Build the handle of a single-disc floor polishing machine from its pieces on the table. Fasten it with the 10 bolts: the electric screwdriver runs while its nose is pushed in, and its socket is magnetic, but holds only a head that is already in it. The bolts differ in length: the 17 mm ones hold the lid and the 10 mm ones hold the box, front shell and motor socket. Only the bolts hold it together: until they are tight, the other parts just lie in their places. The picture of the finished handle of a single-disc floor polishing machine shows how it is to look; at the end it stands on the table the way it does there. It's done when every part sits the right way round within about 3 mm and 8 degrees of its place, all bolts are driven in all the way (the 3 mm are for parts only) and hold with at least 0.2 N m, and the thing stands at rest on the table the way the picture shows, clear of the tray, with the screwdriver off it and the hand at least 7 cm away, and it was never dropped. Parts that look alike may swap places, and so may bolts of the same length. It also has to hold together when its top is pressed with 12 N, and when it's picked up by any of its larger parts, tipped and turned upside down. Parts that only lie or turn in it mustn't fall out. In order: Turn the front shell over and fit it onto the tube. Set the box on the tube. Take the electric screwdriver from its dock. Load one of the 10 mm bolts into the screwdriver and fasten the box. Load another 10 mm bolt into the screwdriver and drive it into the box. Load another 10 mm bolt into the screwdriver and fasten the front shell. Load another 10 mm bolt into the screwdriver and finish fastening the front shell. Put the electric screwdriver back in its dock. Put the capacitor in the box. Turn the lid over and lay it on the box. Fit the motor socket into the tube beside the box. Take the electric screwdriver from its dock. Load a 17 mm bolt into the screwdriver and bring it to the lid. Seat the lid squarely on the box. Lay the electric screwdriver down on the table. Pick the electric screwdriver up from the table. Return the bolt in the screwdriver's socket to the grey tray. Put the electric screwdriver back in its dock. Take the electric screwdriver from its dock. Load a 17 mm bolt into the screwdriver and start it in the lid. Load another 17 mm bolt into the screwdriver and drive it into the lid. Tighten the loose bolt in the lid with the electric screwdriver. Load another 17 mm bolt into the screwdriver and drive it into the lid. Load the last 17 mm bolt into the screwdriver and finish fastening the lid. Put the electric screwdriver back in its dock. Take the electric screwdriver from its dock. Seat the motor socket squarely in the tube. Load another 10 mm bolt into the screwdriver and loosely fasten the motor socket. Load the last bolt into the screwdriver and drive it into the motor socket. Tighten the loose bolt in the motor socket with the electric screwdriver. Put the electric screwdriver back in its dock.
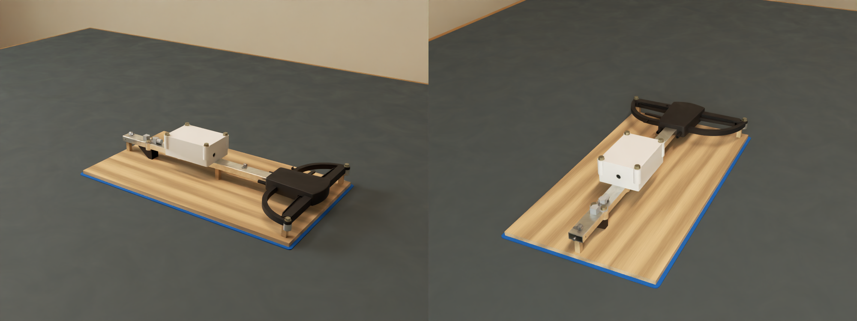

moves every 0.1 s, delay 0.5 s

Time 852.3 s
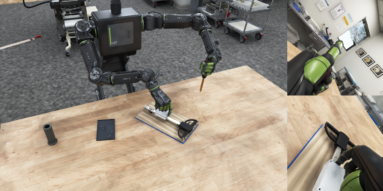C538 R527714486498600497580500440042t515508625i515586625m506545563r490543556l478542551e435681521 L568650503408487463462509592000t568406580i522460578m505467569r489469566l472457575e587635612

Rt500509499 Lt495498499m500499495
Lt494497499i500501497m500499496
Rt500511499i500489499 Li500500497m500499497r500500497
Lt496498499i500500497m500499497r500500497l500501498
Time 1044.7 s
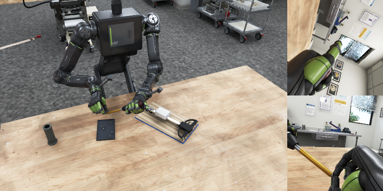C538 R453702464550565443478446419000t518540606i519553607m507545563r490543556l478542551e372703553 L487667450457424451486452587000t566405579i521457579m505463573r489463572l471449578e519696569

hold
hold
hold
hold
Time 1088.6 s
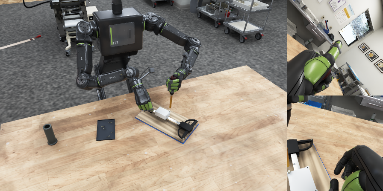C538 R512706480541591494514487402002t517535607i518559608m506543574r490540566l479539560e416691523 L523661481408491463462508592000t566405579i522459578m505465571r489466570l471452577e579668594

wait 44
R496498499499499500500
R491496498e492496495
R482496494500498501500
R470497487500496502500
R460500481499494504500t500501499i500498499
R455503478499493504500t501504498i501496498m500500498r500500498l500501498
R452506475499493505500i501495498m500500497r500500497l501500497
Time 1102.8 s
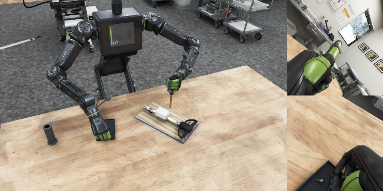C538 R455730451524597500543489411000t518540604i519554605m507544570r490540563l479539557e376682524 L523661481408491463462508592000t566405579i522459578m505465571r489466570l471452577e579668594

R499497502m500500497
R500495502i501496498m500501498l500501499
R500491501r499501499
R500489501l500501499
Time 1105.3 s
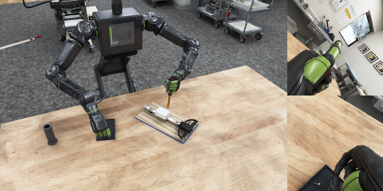C538 R455723451524597499543488410000t518541605i519554607m507545563r490543556l478542551e375680524 L520662479409484461460502592000t566405579i522459578m505465571r489466570l471452577e576671591

R493484516488514488500 L476504482504498519500i500500496
R493491516488514488500 L476504482504499519500
R493496517489514487500 L476504481504500519500
R493498517489514486500 L476504481503500519500
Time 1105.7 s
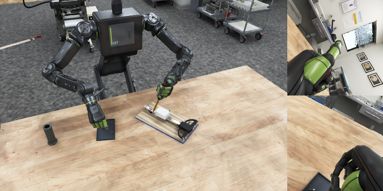C538 R452710455533593482526473407000t518541605i519554607m507545563r490543556l478542551e367680529 L509663470419463455459483589000t566405579i522459578m505465571r489466570l471452577e563685585

R495498516489513486500e506531534 L476502482503500519500
R498497513491511487500 L476502483503501519500
R503495509493508491500 L477502484502502519500
R507494505496505495500 L479501485501502517500
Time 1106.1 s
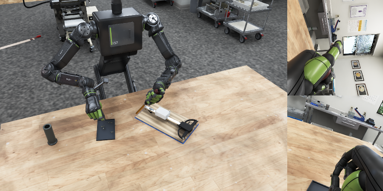C538 R449706460543582462503457410000t518541605i519554607m507545563r490543556l478542551e363689541 L501665462431446452464469588000t566405579i522459578m505465570r489466570l471452577e545695578

R508494502498502498500 L484501488501501513500
R507495500 L489500493501500508500
L495499497501500504500e494496495
L499498500
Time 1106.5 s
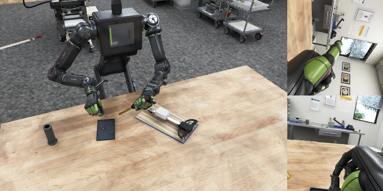C538 R449704465549567444479446418000t518541605i519554607m507545563r490543556l478542551e367700553 L490666453449428452478457588000t566405579i522459578m505465570r489466570l471452577e528697571

hold
hold
L501498501501500501500
hold
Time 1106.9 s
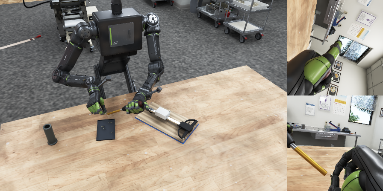C538 R451703464549566443478446419000t518541605i519554607m507545563r490543556l478542551e370702553 L486667450457424452483454587000t566405579i522459578m505465570r489466570l471452577e520695568

R501498501
L500498502
hold
hold
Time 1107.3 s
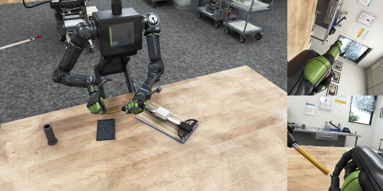C538 R451703464549566443478446419000t518541605i519554607m507545563r490543556l478542551e370702553 L486666450457424451483454587000t566405579i522459578m505465570r489466570l471452577e521695567

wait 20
R501499502500500499500
R502499501500500498500
R503499501
R504499501
R503498501
R502498501
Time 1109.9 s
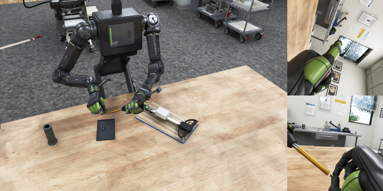C538 R451703464550565443478446419000t518541605i519554607m507545563r490543556l478542551e370703553 L486666450457424451484453587000t566405579i522459578m505465570r489466570l471452577e521695568

R501498501
R501498500
R500498499
R499497499
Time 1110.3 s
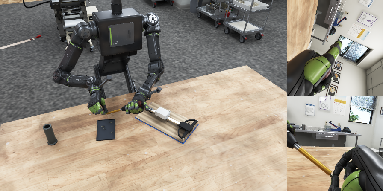C538 R452703464550565443477446419000t518541605i519554607m507545563r490543556l478542551e372703553 L486666450457424451484453587000t566405579i522459578m505465570r489466570l471452577e521695568

R499497499
hold
hold
hold
hold
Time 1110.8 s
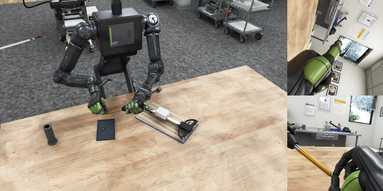C538 R452702464550565443477446419000t518541605i519554607m507545563r490543556l478542551e372703553 L486666450457424451484453587000t566405579i522459578m505465570r489466570l471452577e521695568

hold
R500499501
R499500502
R499500503
R501500504t501505497
R502499504
R503499503
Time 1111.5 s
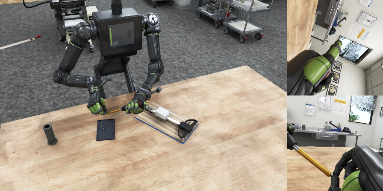C538 R452702463550565443477446419000t518541605i519554607m507545563r490543556l478542551e371703553 L486666450458424451484453587000t566405579i522459578m505465570r489466570l471452577e520695568

R503498501
hold
R501498500
R500498500
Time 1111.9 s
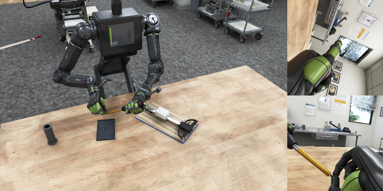C538 R452703464550565443477446419000t518541605i519554607m507545563r490543556l478542551e371703553 L486667450457424451484453587000t566405579i522459578m505465570r489466570l471452577e520695568

R500497499
R500497499 Lr500499496
hold
hold
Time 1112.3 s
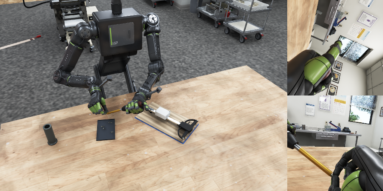C538 R452703464550565443477446419000t518541605i519554607m507545563r490543556l478542551e372703553 L486666450457424451484453587000t566405579i522459578m505465570r489466570l471452577e521695568

hold
hold
Ri500496498
R500498501506498498500
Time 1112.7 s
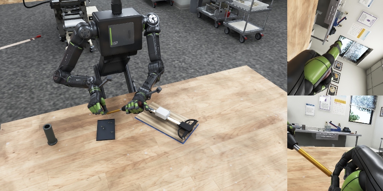C538 R452702463550565443477446419000t518541605i519554607m507545563r490543556l478542551e372703553 L486666450457424451484454587000t566405579i522459578m505465570r489466570l471452577e521695568

R500498500513495496500t502505497
R500498500517494495500
R500498500518494495500
R500498500518493496500
R501498501518493496500e488475481
R501498501512496497500
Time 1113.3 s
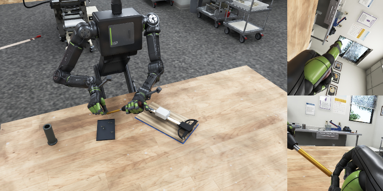C538 R452702463553567448478452415000t518541605i519554607m507545563r490543556l478542551e370700550 L486666450458424451484454587000t566405579i522459578m505465570r489466570l471452577e520695568

hold
R501498502501499500500
hold
R501498501500500500500
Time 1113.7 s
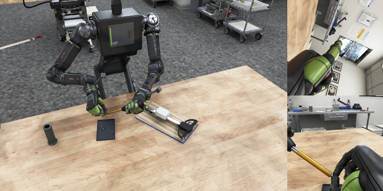C538 R452703464561574472484477404000t518541605i519553607m507545563r490543556l478542551e364691542 L486666450458424451483454587000t566405579i522459578m505465570r489466570l471452577e520695568

hold
R501499501497504501500
R501500502492509502500t501504498
R502500504488514503500i500497499 Li500500496
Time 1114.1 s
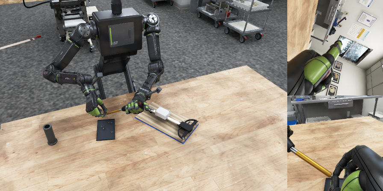C538 R452703464563575480486485402000t518541605i519553607m507545563r490543556l478542551e364689541 L486666450457424451483454587000t566405579i522459578m505466570r489466570l471452577e521695568

R503499504486516503500
R503499504486516502500 Lm500499495
R502500503486514502500i501496498
R501500503489510502500e516515512
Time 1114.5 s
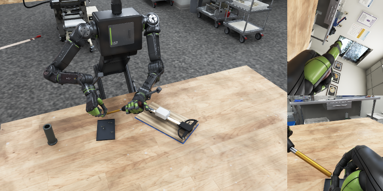C538 R452703464561574472481480404000t518541605i519554607m507545563r490543556l478542551e366692542 L486666450457424451483454587000t566405579i522459578m505466570r489466570l471452577e521695568

R499501502
R498501502 Lr500499496
R497501502
R498500502
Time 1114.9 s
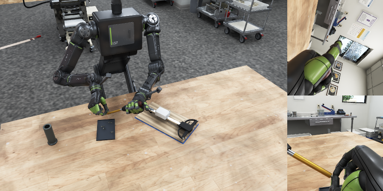C538 R453703464548567444461459418000t518541605i519554608m507545563r490543556l478542551e376704550 L486666450457424451483454587000t566405579i521459577m505466570r489466569l471452577e521694568

hold
hold
hold
hold
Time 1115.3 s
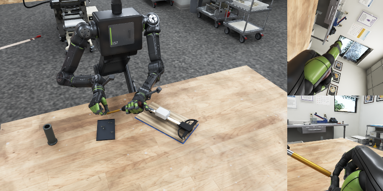C538 R452703464547566441459457420000t519541605i519553607m507545563r490543556l478542551e377705551 L486667450457424451484453587000t566405579i521459577m505466570r489466569l471452577e521695568

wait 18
R500499502498496502500t501505498i501495497
R499499502495491505500
R498499502494489506500
R499499502494490506500
R500498502496493504500
R500499502
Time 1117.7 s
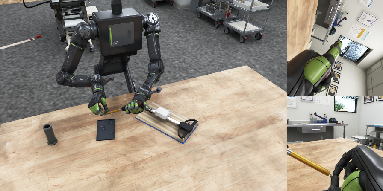C538 R451703464547566441460456420000t519541605i519553607m507545563r490543556l478542551e375704552 L486666450457424451484453587000t566405579i521459577m505466570r489466569l471452577e521695568

R500499501499499500500
hold
hold
hold
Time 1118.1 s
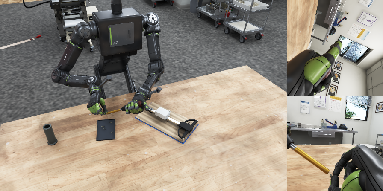C538 R451704465550565443476447419000t519541606i520553608m507545563r490543556l478542551e368700552 L486666450457424451484453587000t566405579i521459577m505466570r489466569l471452577e521695568

hold
hold
hold
hold
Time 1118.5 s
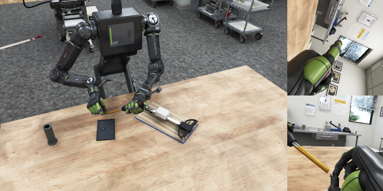C538 R451704465551565443477446419000t519541606i520553608m507545563r490543556l478542551e368700552 L486666450457424451484453587000t566405579i521459577m505466570r489466569l471452577e521695568

hold
R501498501
R503497501
R505496500
R505497500500501501500
R503498500
R502498501500500500500
R502497501i500494497
R501497500
Rt501506497i501495497
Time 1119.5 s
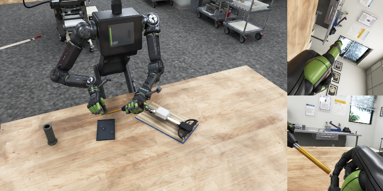C538 R452703464551565443477446419000t519541606i520553608m507545563r490543556l478542551e369701551 L486666450457424451484453587000t566405579i521459577m505466570r489466569l471452577e521695568

R500497499
R500497499
hold
Rt501506496
